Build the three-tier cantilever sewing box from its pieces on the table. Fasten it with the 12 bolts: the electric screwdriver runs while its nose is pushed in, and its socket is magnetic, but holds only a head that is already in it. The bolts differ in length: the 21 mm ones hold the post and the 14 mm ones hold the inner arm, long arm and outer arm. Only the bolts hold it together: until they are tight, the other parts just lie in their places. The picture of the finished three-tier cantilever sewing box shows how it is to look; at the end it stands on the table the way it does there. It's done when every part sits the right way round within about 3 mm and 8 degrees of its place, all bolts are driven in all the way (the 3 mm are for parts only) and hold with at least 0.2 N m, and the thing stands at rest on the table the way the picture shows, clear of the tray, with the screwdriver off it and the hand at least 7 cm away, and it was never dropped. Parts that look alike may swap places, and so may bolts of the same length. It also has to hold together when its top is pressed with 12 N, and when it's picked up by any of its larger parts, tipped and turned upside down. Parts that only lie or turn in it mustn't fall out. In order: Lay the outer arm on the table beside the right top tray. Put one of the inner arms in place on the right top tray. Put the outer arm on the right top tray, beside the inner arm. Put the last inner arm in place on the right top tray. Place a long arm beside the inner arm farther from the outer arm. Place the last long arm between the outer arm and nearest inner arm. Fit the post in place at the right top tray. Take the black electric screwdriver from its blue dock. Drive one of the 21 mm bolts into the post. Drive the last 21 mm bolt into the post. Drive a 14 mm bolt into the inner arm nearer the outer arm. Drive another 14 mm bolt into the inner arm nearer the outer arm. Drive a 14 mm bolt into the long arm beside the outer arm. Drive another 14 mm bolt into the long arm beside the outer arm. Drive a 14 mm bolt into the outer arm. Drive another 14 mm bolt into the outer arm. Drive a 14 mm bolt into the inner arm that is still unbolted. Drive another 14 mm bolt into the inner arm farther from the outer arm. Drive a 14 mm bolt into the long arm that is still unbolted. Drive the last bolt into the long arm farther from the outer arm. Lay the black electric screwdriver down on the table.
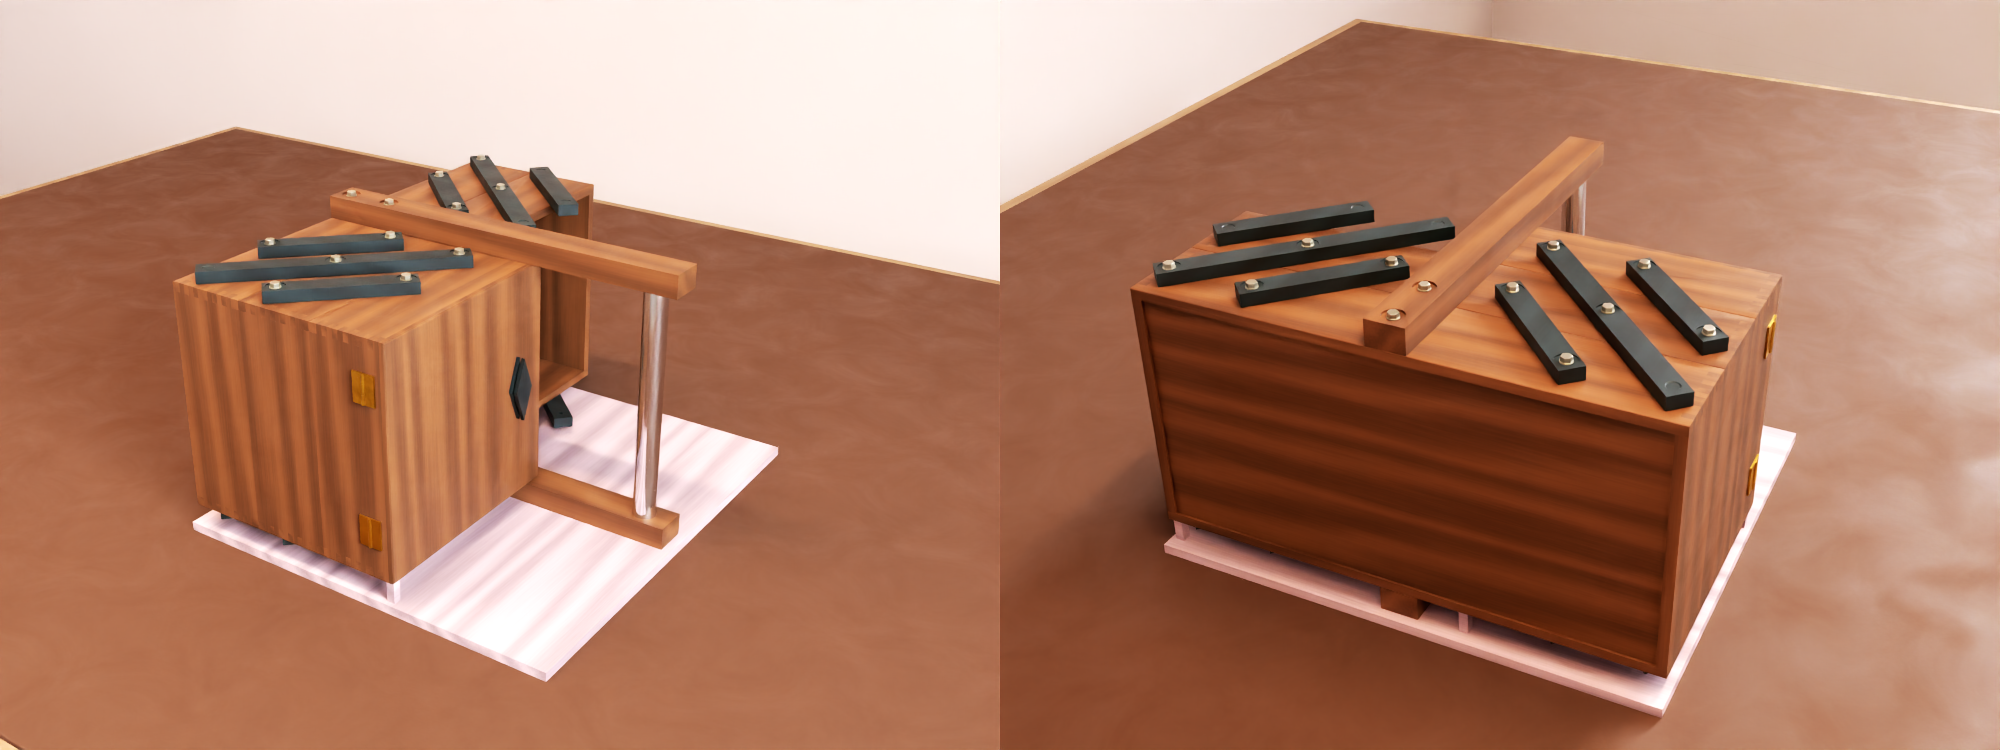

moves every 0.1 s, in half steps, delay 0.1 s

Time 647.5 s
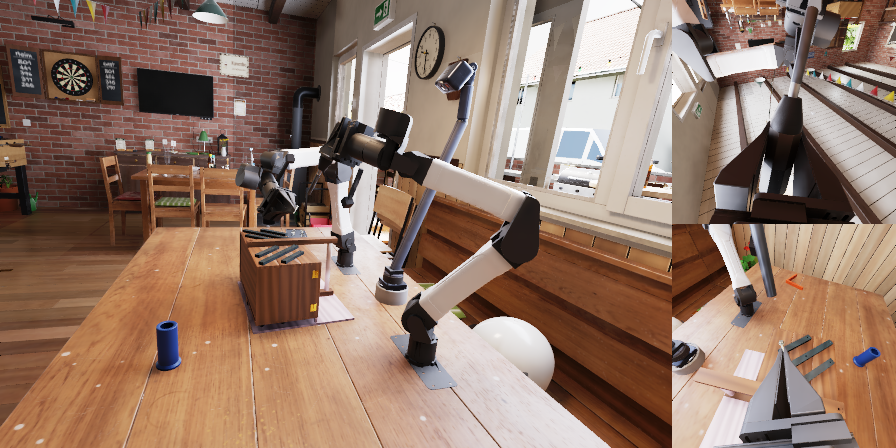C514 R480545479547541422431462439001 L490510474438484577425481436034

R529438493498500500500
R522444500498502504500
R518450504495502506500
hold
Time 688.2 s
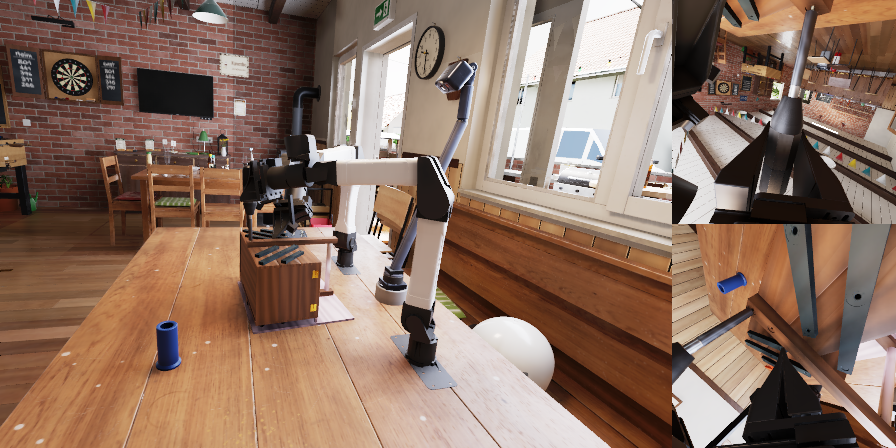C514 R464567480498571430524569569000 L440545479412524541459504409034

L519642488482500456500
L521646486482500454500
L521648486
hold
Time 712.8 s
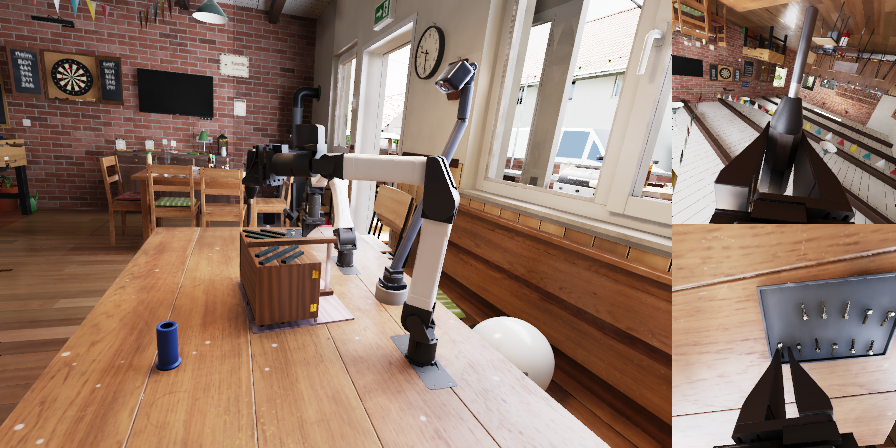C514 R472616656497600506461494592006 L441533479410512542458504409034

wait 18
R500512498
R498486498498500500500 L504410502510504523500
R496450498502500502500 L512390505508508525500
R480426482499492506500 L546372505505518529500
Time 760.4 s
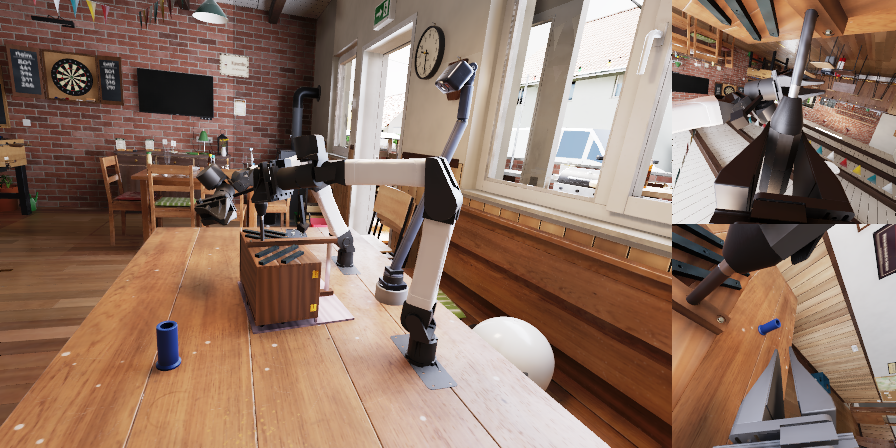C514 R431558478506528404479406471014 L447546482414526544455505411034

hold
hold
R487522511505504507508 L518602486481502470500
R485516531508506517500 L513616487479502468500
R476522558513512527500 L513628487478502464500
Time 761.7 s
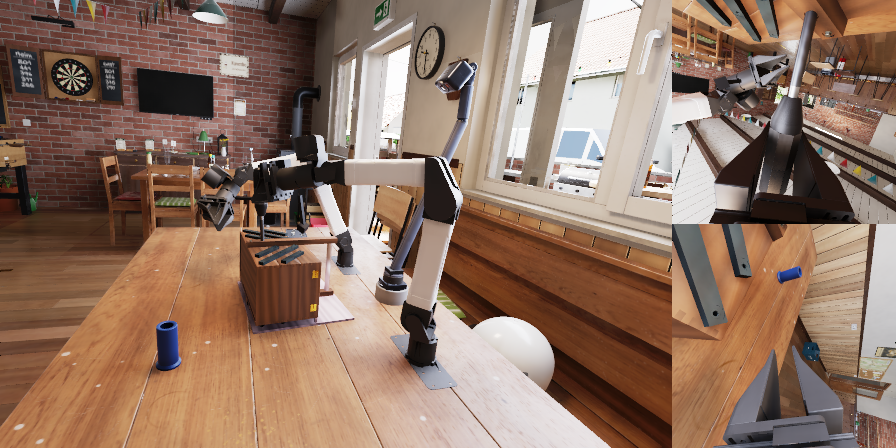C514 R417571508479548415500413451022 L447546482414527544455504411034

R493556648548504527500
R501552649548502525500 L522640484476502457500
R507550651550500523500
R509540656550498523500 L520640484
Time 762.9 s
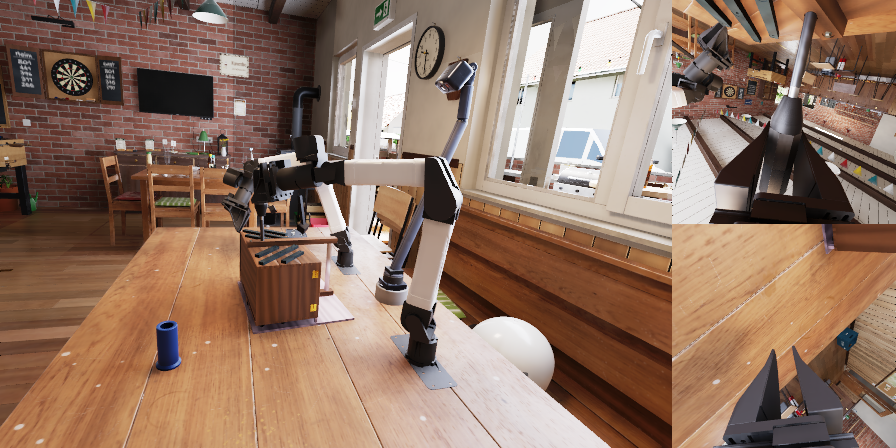C514 R416591569465581453516455412022 L447546482415527545455504411034

R545540653545474496500 L522644482
R549540654543474494500
R551540652541472492500
R553538650541470490500 L518622486480502464500
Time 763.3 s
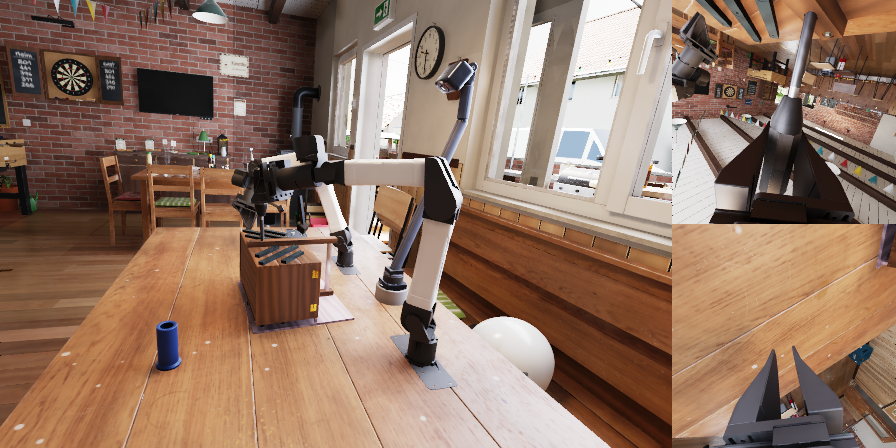C514 R422595589468588465523471407022 L447546482415527545455504411034

R554536648539470488500 L507582493486502479500
R556534648537468488500 L498538498493502491500
R557530650535468487500 L490494499499502506500
R559528651534468485500 L488474501503502512500
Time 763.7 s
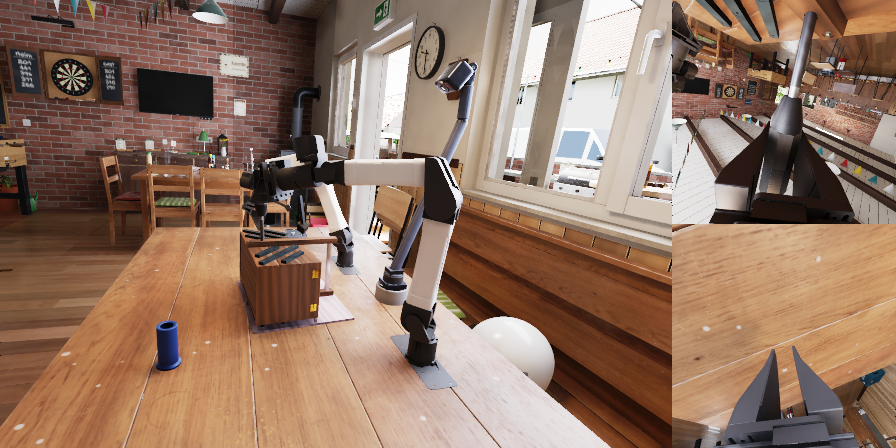C514 R429599609475594477531485406022 L447546482414526545455505411034

R561524651534468485500 L486474501503502512500
R563524649532468483500
R566524647530470483500
R567524649530470483500
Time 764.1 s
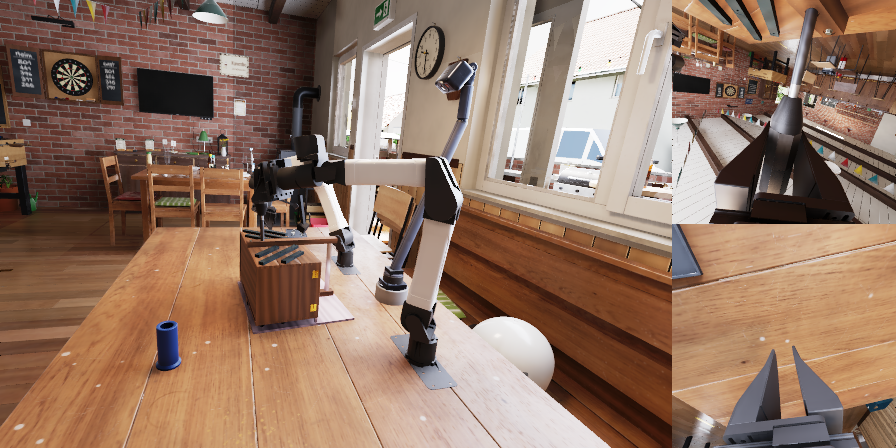C514 R437602629481597488540496408022 L447545482414525545455505411034

R565522655532472485500
R567522655532472485500
R569522652532474485500
R567532635528478485500
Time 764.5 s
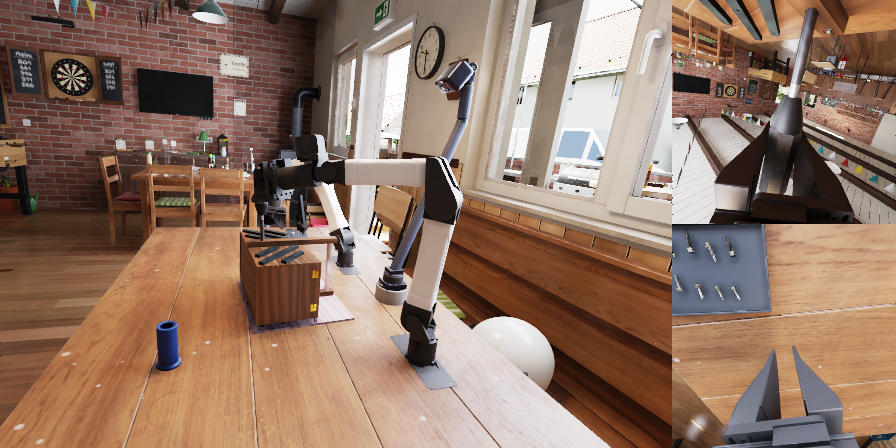C514 R448605648488599498547504412022 L447545482414525545455505411034

R563546609520484486500
R551558577511488487500
R534564546505492490500
R520566520
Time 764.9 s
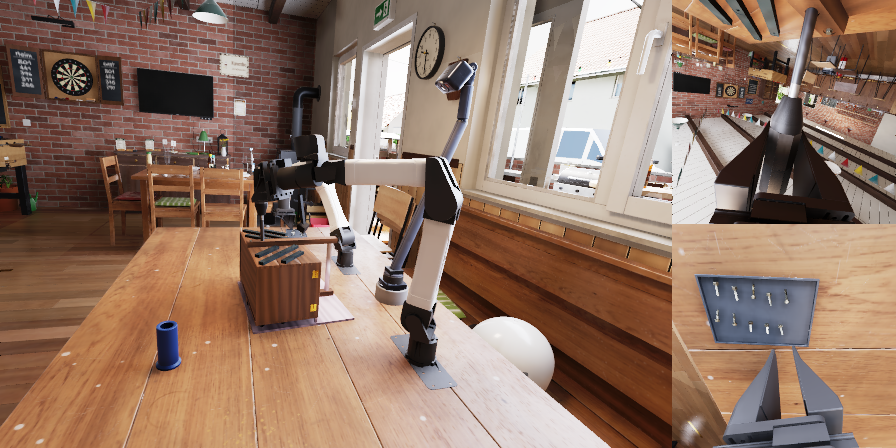C514 R456609660493600505551508414022 L447545482414525545455505411034

R512562505
R506550503
hold
R502528504500498496500
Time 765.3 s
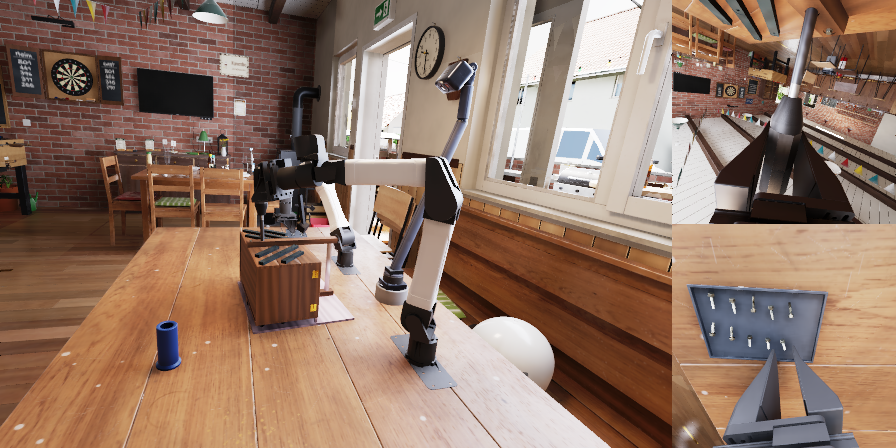C514 R457614661494600505552507415022 L447545482414525545455505411034

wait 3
L488472501503500514500
L494402499515500532500
L502322498527500553500
L508288497530500561500
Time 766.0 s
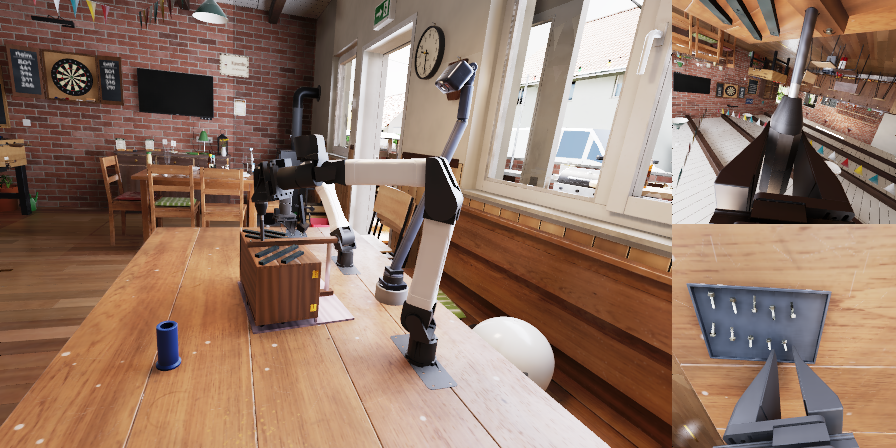C514 R456614661494600505552508415022 L447545482414525545455505411034

L510268497533502568500
L510260499533502570500
L512254497535502572500
L512252499
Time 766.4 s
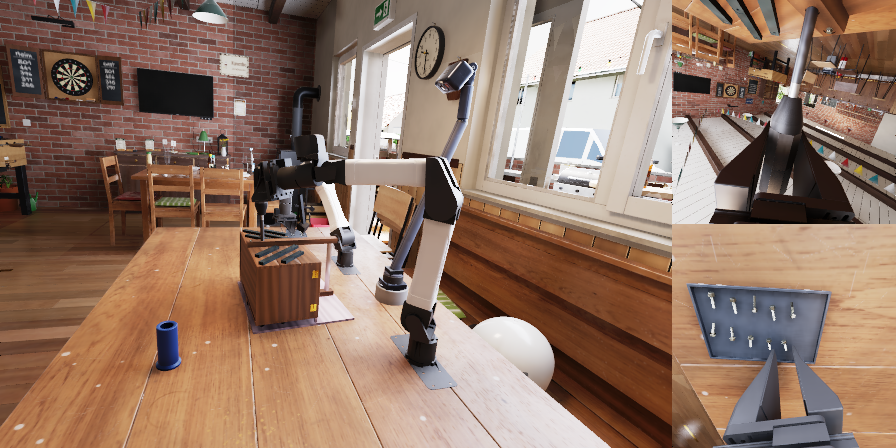C514 R456614661494600505552508415022 L447544482414524545455506411034

hold
hold
L515302495
L513376495516500538500
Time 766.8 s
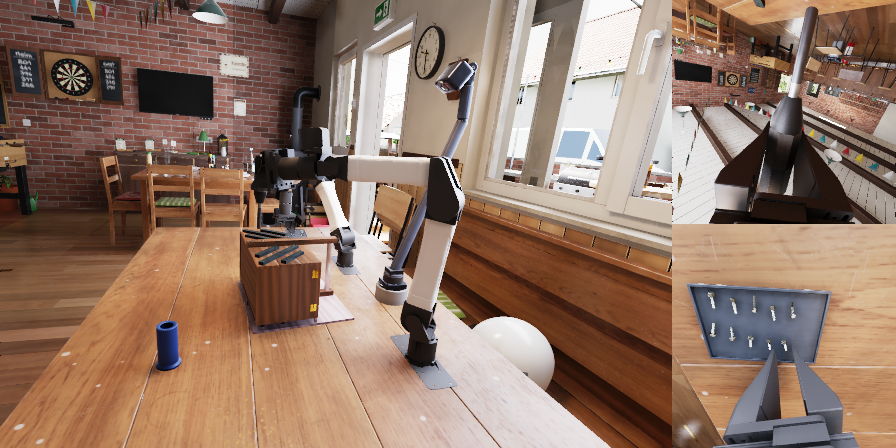C514 R456614661494600505552508415022 L446531482412511546454506411034

L506438497508500519500
L504458496505500513500
hold
hold
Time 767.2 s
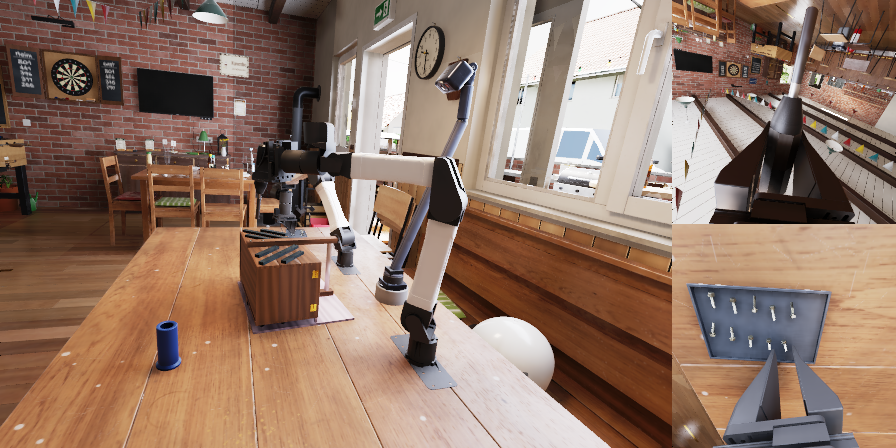C514 R457614661494600505552508415022 L447530482412509546454505411034

hold
hold
hold
hold
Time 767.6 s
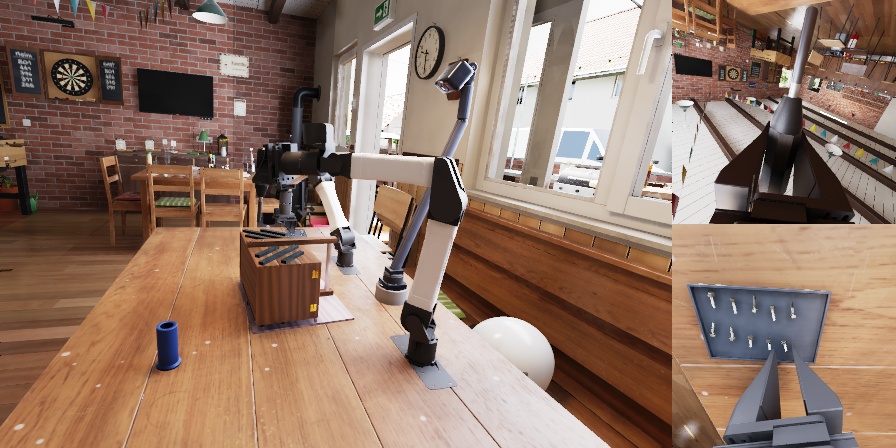C514 R457614661494600505552508415022 L447532482412512546454505411034

hold
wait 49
R502520500498498496490
R496518498498496496500
R492518495496494498500
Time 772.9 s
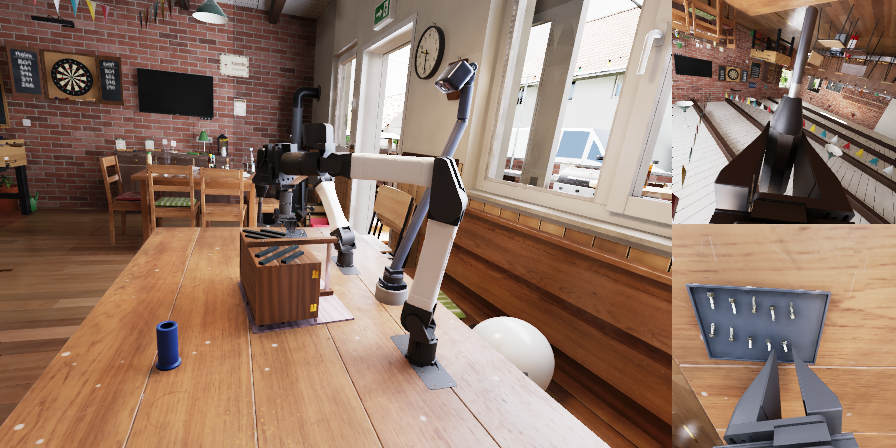C514 R456614661494600505552508415012 L447532482412512546454505411034

R492524495496494496500
R495528493494494495500
R495530493
R497530494494494495500
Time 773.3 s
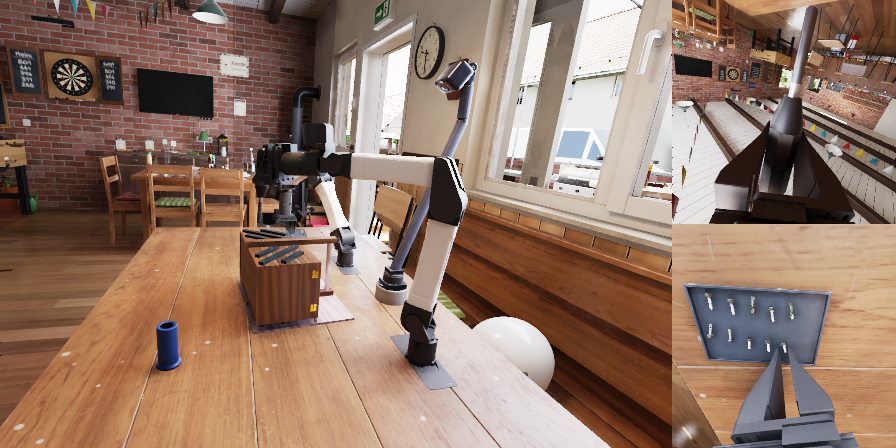C514 R456616660494600504552506415012 L447532482412512546454505411034

R496526496
R496526496
R496524496496496496500
R496524496496496496495
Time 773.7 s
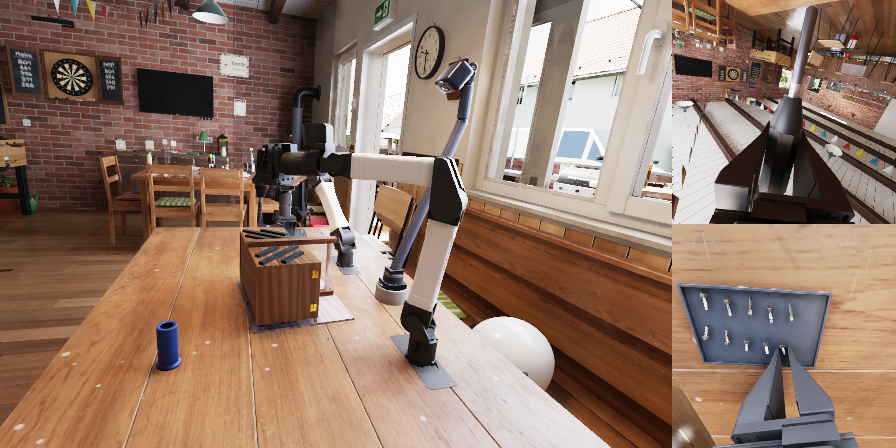C514 R456617660495600503553506415012 L447532482412512546454505411034

hold
hold
hold
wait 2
R494518497496496498495
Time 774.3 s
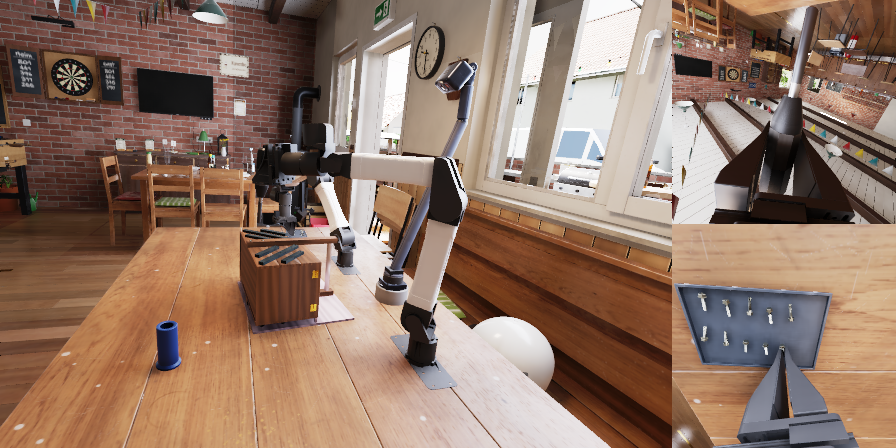C514 R456617660495600503553505415004 L447532482412512546454505411034

hold
hold
R494518499
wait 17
R494506497 L502428500508502521500
R494464497502498502500 L504404504508508523500
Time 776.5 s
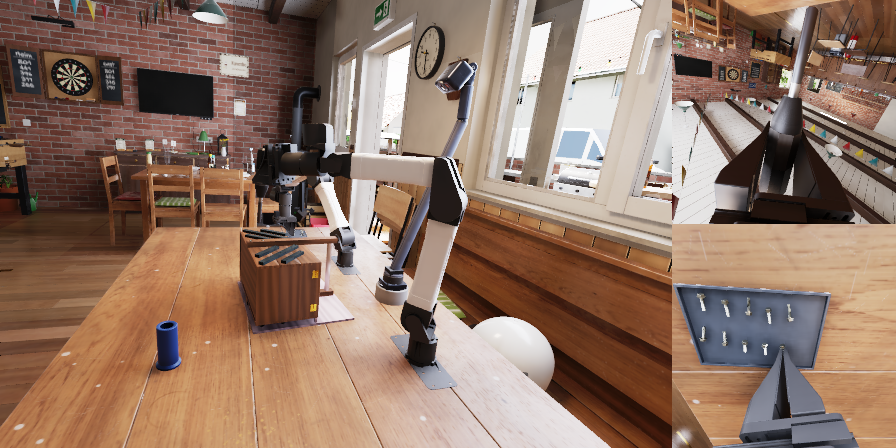C514 R457617660496600503553505415001 L447532482412512546454505411034

R493426487502502504500 L522380504507514527500
R486406460497512508500 L562356500507528535500
R477396429491522509500 L603332492507540547500
R469406386481530508500 L641320480508546561500
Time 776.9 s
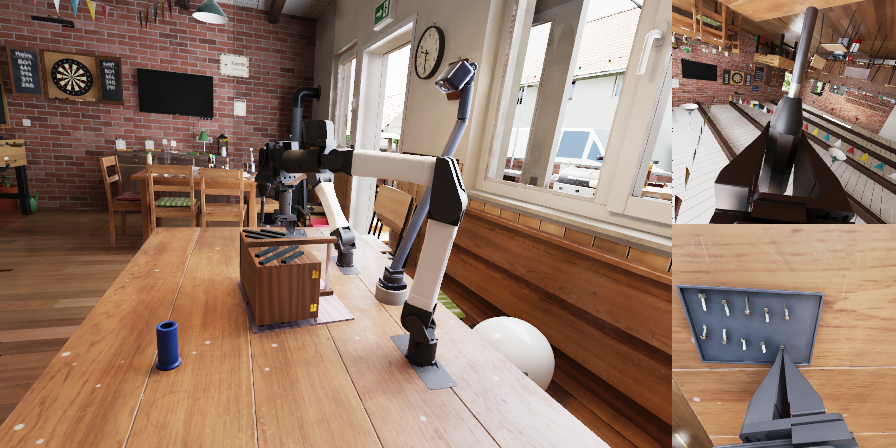C514 R456612657496600501551503414001 L450530482415513552448504414034

R469426350473534505500 L670308471509550573500
R473444330468538501500 L684320468508550579500
R479454325464540498500 L678348474504546579500
R487460324464542496500 L653382479503540573500
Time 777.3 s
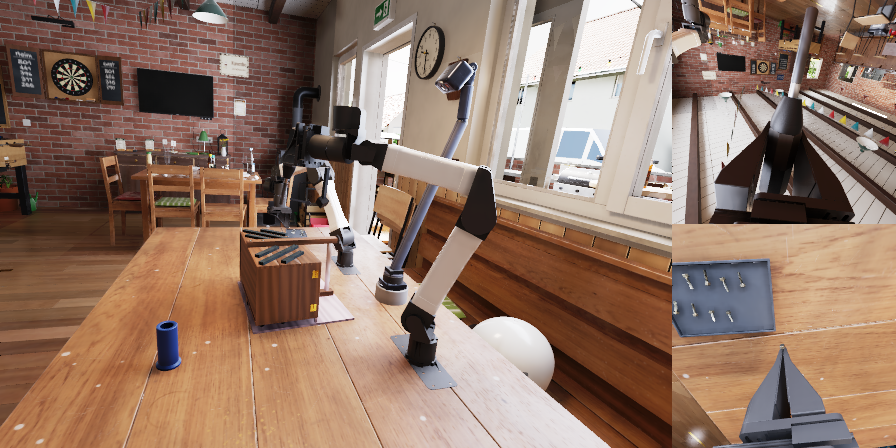C514 R450604639493599492541496409001 L472513477426495567433494426034

R489460328464542494500 L626410482500530564500
R489458330467544493500 L598428484500522556500
R487454332467544493500 L576430485501516550500
R489452332467544491500 L560430488503510547500
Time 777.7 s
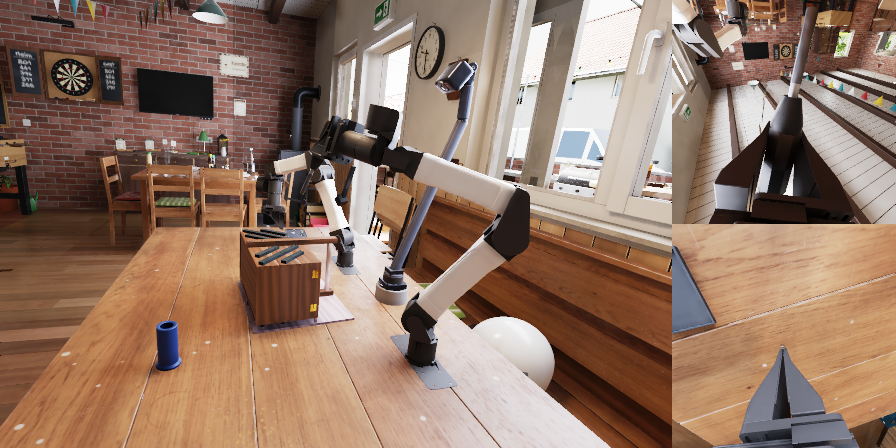C514 R447600618493598480527482405001 L486510474436486576426483435034

R495450333467544491500 L547428489
R497446331467544489500
R501444331469544487500
R501442331467544485500
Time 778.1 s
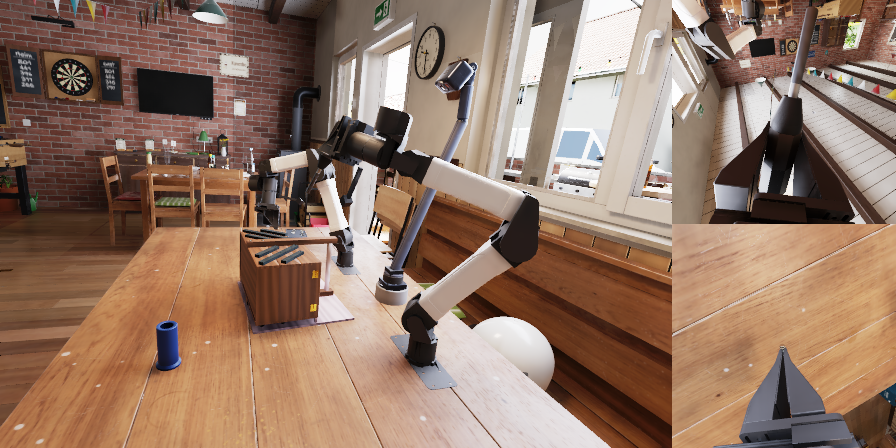C514 R445595597493595469512470405001 L490508474439483577426479437034

R502442335468544483500 L519438492
R506442338468544481500
R508442338466544480500
R506440340466542480500
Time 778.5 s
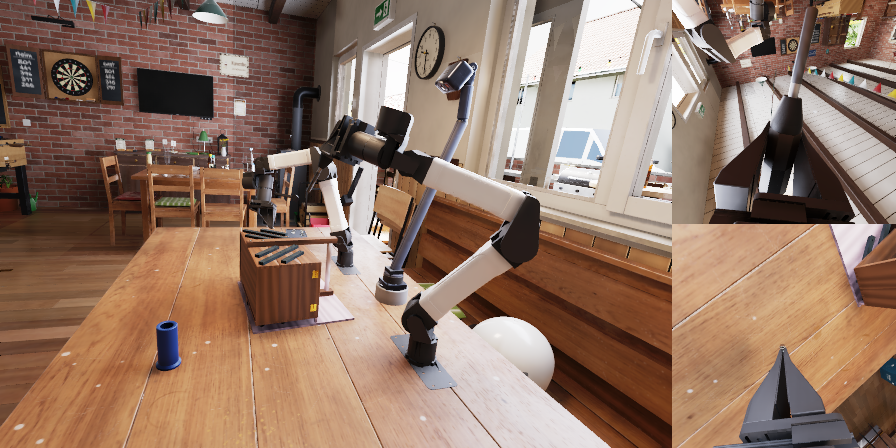C514 R444589576493591459497459409001 L490508474439483578425479437034

R504438342466540482500
R507434346466538480500
R511432348466536479500
R519432349466534475500
